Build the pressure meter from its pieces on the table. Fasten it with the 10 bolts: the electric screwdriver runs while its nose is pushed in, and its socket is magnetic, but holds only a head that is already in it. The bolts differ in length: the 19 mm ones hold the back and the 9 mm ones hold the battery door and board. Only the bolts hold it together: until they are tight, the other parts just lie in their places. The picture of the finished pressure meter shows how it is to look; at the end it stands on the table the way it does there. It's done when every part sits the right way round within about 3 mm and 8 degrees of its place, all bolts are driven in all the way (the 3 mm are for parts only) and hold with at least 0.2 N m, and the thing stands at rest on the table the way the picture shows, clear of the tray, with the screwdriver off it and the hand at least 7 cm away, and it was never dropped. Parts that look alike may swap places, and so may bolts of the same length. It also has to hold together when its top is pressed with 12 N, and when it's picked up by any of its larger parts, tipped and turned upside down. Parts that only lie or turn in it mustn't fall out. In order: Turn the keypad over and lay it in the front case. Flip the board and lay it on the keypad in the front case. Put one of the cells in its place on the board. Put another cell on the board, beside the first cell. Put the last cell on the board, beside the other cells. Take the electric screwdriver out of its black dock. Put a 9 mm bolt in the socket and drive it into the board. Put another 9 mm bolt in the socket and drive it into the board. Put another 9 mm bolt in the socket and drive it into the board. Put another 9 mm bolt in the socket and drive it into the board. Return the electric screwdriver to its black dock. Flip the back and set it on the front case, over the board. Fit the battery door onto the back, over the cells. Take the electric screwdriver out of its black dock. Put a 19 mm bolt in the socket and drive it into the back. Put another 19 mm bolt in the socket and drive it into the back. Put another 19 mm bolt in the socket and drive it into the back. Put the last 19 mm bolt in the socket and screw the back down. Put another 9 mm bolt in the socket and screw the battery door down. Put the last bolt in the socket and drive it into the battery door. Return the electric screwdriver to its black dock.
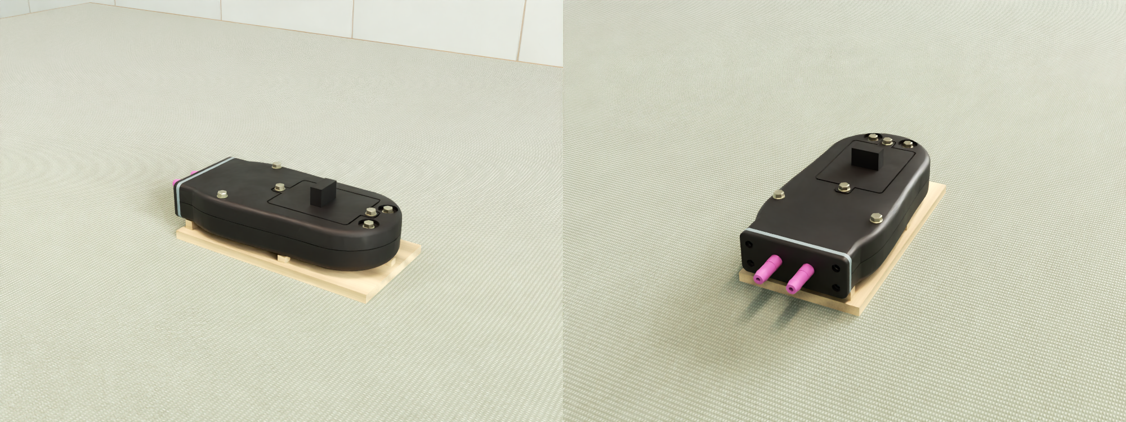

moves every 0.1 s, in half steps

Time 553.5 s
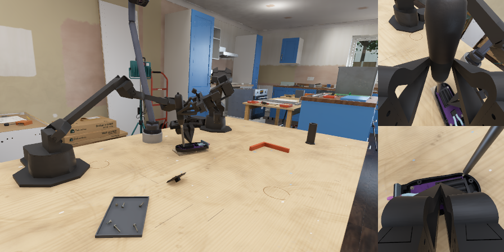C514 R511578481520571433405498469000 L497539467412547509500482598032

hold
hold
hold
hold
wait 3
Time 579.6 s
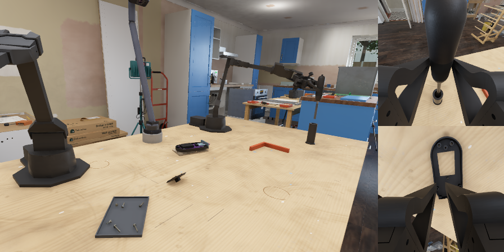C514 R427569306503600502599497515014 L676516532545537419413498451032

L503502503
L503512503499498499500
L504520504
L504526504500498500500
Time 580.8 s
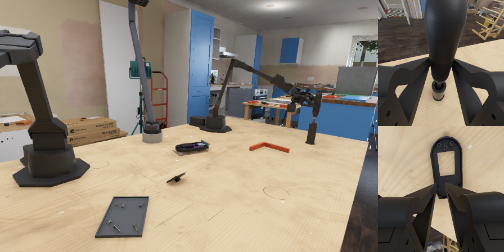C514 R427569306503600502599497515014 L677538532544540419413499451032

L503546506
L501536504
L501528504
L503520503499496499500
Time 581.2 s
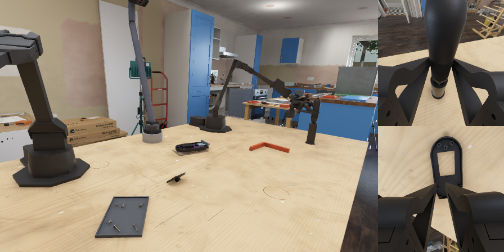C514 R427569306503600502599497515014 L676546533544540420413498451032

L504512504
L505506503
L503502503
L501500501
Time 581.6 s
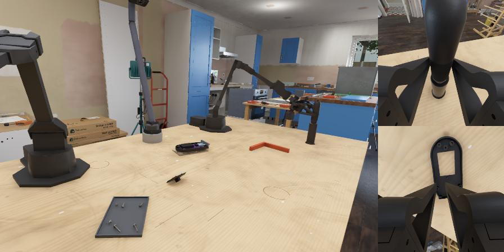C514 R427569306503600502599497515014 L677548533545540420413498450032

hold
hold
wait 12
L501484501499500496500
L500474500499500496524
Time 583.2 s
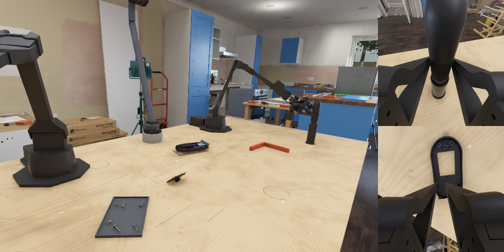C514 R427569306503600502599497515014 L677548533545540420413498450032

L501472499
hold
L501470499499500493500
hold
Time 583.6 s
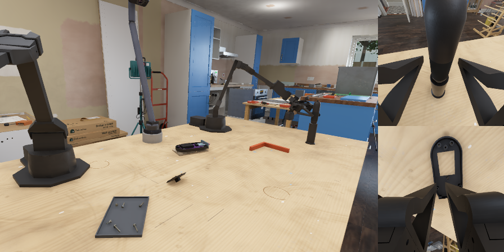C514 R427569306503600502599497515014 L677549533545540420413498450056

hold
L503468500
L498464504
L494458508
L488454516
L483448526
L478440538
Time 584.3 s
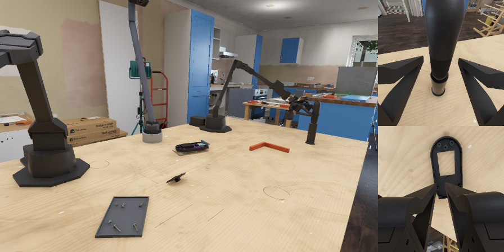C514 R427569306503600502599497515014 L676549534545541420413498450056

L475436550
L468432561
L462432566
L461434564498500491500
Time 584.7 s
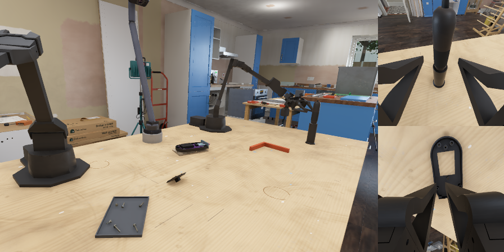C514 R427569306503600502599497515014 L672544542545540420413498450056

L463438557
L468446545
L473454530499500493470
L476458506498504491500
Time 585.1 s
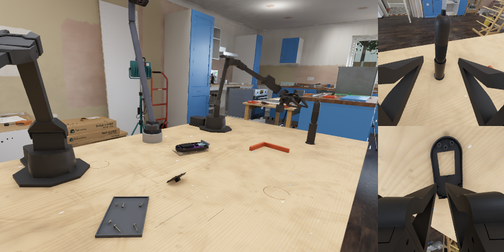C514 R427569306503600502599497515014 L668540550545540420413498451055

L476458479498508491500
L467456449495514488500
L456452421492520488500
L443448398489528485500
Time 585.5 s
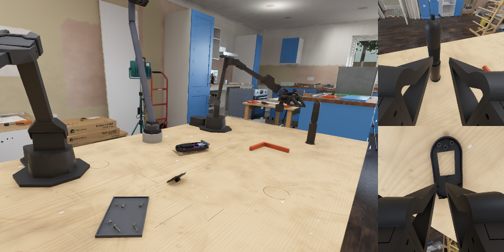C514 R427569306503600502599497515014 L664539545541538417411499455026

L431446384488532487500
L421444375487534485500
L412442375487534485500
L406442377485536486500
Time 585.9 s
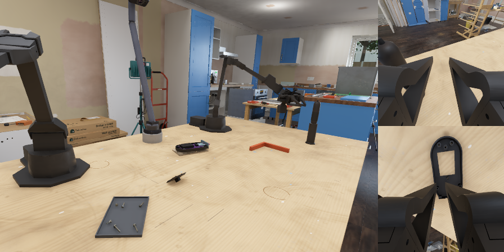C514 R427569306503600502599497515014 L656536529530533411405500469026

L400442382485536486500
L394442388484536488500
L390442392482534486500
L384442397481534488500
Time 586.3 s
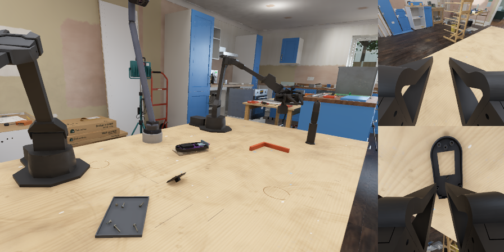C514 R427569306503600502599497515014 L640531509512526404401503489026

L378442402482534489500
L375442408482534489500
L372448413482534492500
L370464418483534496500
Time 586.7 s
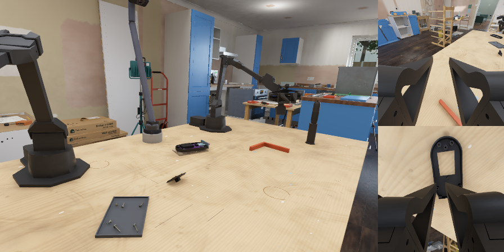C514 R427569306503600502599497515014 L623528494495519402400506506026

L368480422486534499500
L367490426487536501500
L365498427490534504500
L362504433490534507500
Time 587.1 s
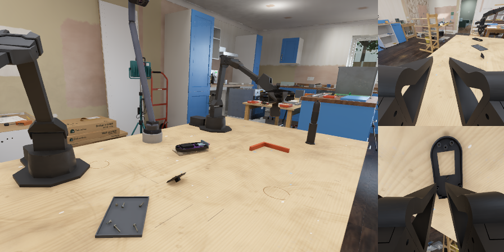C514 R427569306503600502599497515014 L604526483478513403403507523026

L359504438490534507500
L357506445490534507500
L354506451490534507500
L351506456490534507500
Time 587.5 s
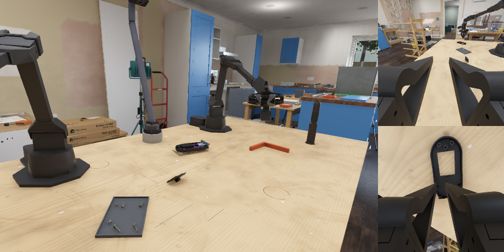C514 R427569306503600502599497515014 L586528474463509408408506538026

L349506463491534505500
L346504471493532507500
L350504479493530507500
L360502488493528507500
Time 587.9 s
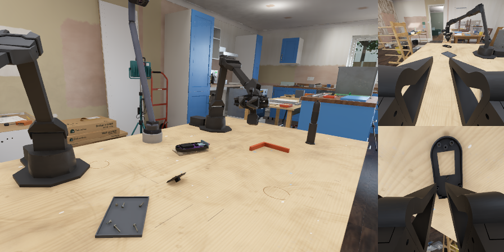C514 R427569306503600502599497515014 L563529468447504415415506553026

L379502493493526507500
L405500499494520505500
L432496502496514504500
L460486501494508503500
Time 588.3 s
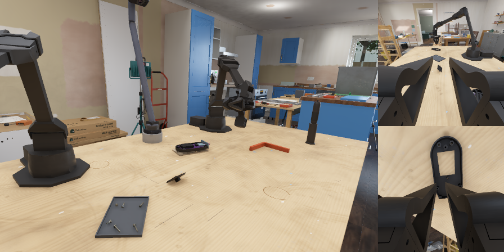C514 R427569306503600502599497515014 L545530467437501422423506563026

L480478502493504501500
L493476501
L497478500
hold
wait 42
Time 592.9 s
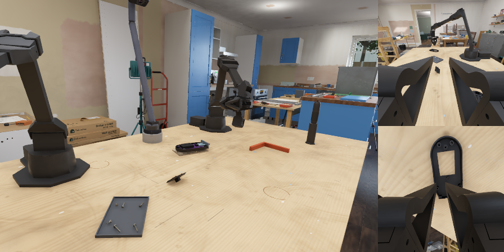C514 R427569306503600502599497515014 L542530467435500424424506565026

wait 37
R502488496
R499498496497500500500
R495512494499500499500
R489526491
R482538489
R481546488
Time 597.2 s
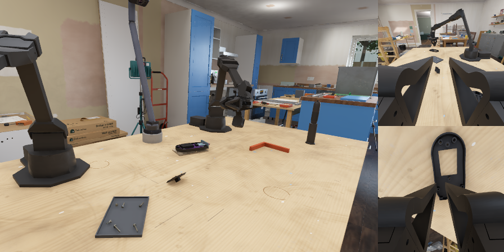C514 R426572305503600502599496515014 L542530467435499424424506565026

R481550488501502499500
R482552489
R486548491
R492540494
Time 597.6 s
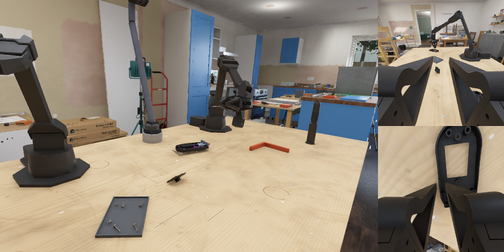C514 R423581304503600503599496514014 L542530467435499424424506565026

R496530496
R499520499
R499512499
hold
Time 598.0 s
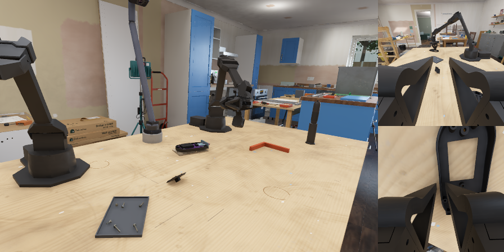C514 R423585303504600503599496514014 L542530467435499424424506565026

R500496497497500500500
R502482493494500500500
R502476490493500498486
R502474490
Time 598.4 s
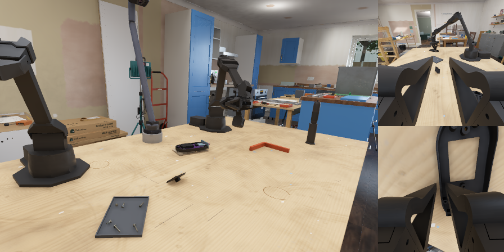C514 R423586303503600503599496514012 L542530467435499424424506565026

hold
hold
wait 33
R503464489490500498500
R505448485487500498500
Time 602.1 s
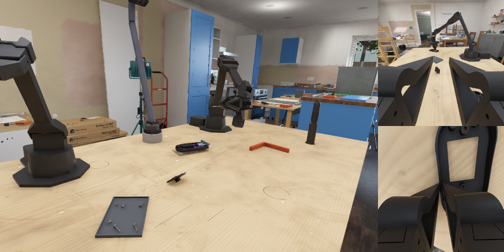C514 R423586303504600503599496514003 L542530467435499424424506565026

R507432483
R507416483
R515400487488498495500
R525388491488498492500
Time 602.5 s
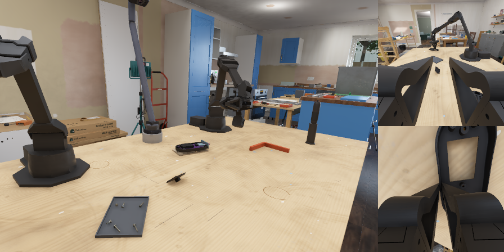C514 R424581303504600503599496514003 L542530467435499424424506565026

R548388503491498487500
R571392514492498483500
R597410531496498477500
R619430546499496472500
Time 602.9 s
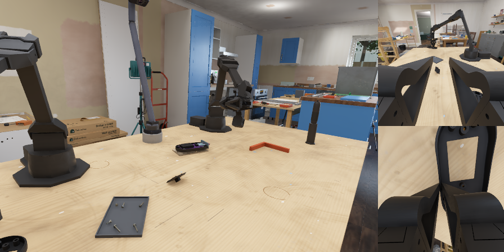C514 R433572307511599505598488515003 L542530467435499424424506565026

R630442558502496469500
R635450570506496468500
R635450573506498468500
R633446574506498468500
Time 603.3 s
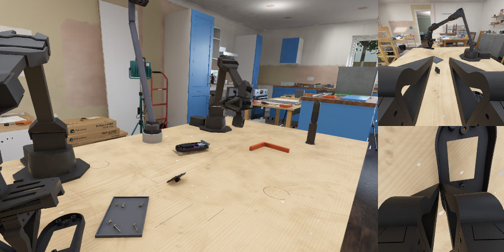C514 R453570317526596512595473515003 L542530467435499424424506565026

R629442578508500466500
R624440582509500468500
R620436586510500469500
R617436589512498471500
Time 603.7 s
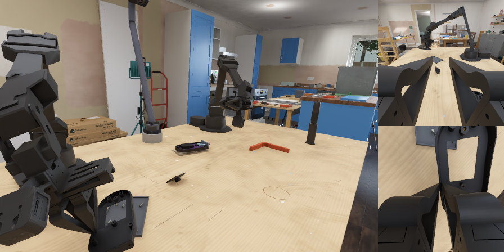C514 R471567330539590521590458511003 L542530467435499424424506565026

R611434594513498470500
R605434597513498470500
R599432599514500471500
R596432602516500473500
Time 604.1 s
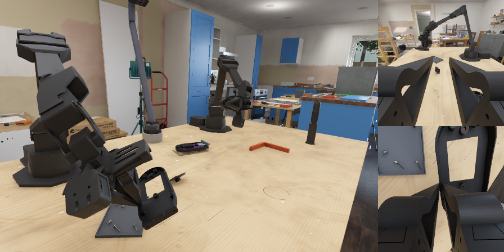C514 R487563345549581530584446506003 L542530467435499424424506565026

R590430604519500473500
R586430605519500473500
R582426607520500474500
R578426608521500476500
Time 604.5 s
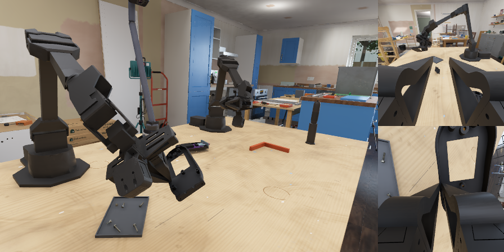C514 R500558361557571541578438499003 L542530467435499424424506565026

R572424607523500477500
R566422607523500477500
R560422610525502477500
R556420614527502479500
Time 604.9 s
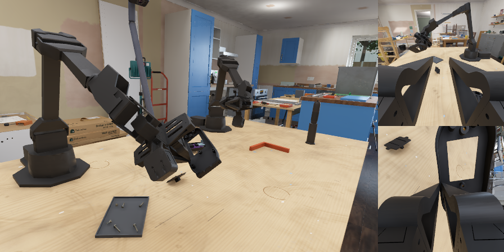C514 R510552377563559550573433488003 L542530467435499424424506565026

R553422619531500480500
R550426625534500483500
R548428632538500485500
R543430636539500487500
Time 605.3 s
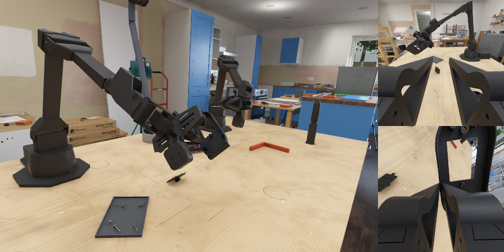C514 R518546395566545561570433474003 L542530467435499424424506565026

R538432638542502490500
R533432636543502491500
R526432635546502494500
R521434631544502495500
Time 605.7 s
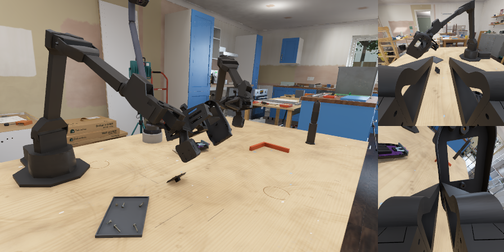C514 R523542413566531568569440460003 L542530467435499424424506565026

R514436627546502497500
R509438624545502500500
R503440621545502503500
R499440619545502505500
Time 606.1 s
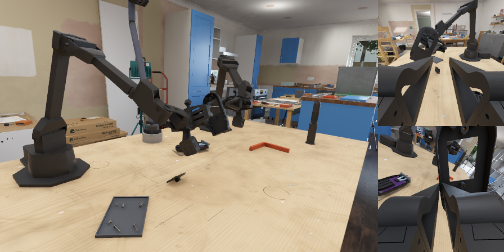C514 R525538432566516573571454446003 L542530467435499424424506565026

R495444614545502508500
R490446608545502508500
R484450603543502510500
R482452597543502512500
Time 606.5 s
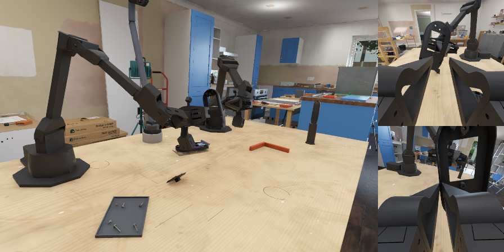C514 R525535451566503575573477436003 L542530467435499424424506565026

R479454588540504512500
R479458578536504511500
R480460561529502509500
R483462544522502504500
